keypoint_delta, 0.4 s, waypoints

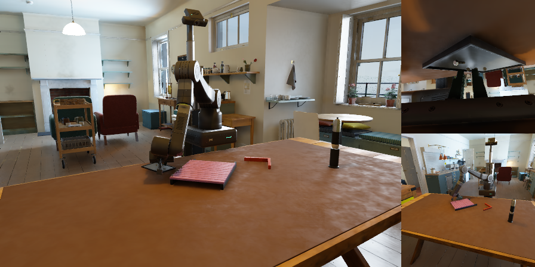R -191 393 1304, -8 58 81, -100 0 -10, 13. Base. Camera 415, 0 19 98, 100 1 0

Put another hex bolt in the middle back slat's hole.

R500503506 B500500500
